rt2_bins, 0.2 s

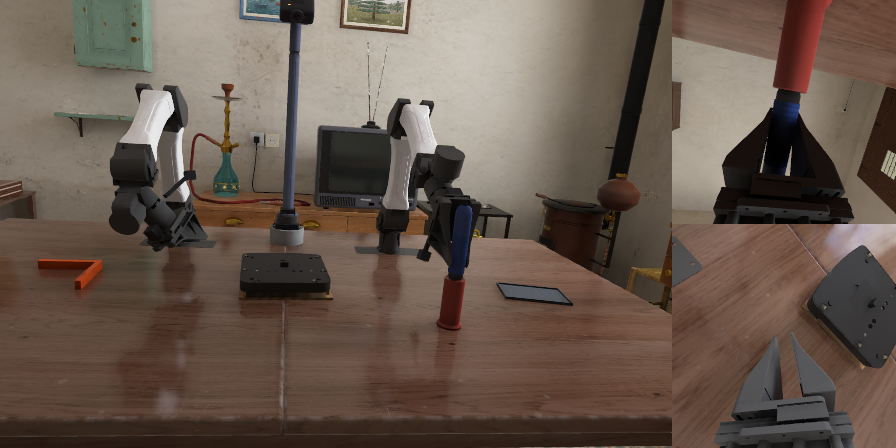R 272 -203 83, -32 57 -75, 52 77 37, 18. L 548 317 130, 92 2 -40, -3 100 0, 30. Camera 1360 -9 386, -97 11 -23, 10 99 7

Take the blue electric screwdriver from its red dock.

0 128 128 128 128 128 128 193 128 128 130 128 129 128 187
